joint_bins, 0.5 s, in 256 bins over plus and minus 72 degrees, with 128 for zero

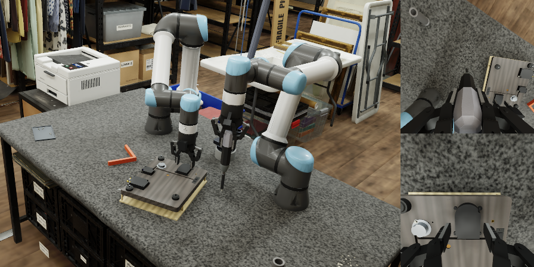R joints 46 13 114 126 90 24, 317 34 101, 0 0 -100, -37 93 0, 59. L joints -4 -22 108 87 90 26, 406 311 346, 2 1 -100, 50 -87 0, 32. Camera 1482 1122 1032, -67 -59 -44, -69 72 9

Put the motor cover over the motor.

128 130 130 133 127 127 181 128 128 128 128 128 128 67
